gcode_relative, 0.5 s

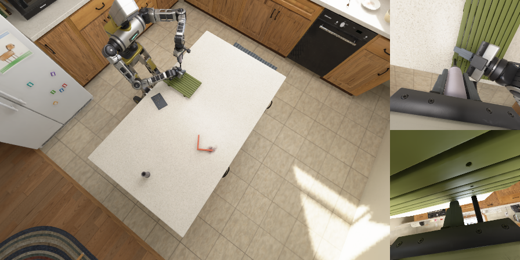R 491 126 50, 20 80 -57, -97 24 0, 0. L 449 130 178, 0 0 -100, -7 -100 0, 34. Base. Camera 1066 -690 1364, -13 27 -95, 85 53 4

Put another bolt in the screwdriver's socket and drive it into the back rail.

T1 G91 G1 X0.0 Y-0.2 Z2.0
T2 G91 G1 X-0.2 Y-0.5 Z1.5 A0.0 B-0.2 C0.0 S23.8
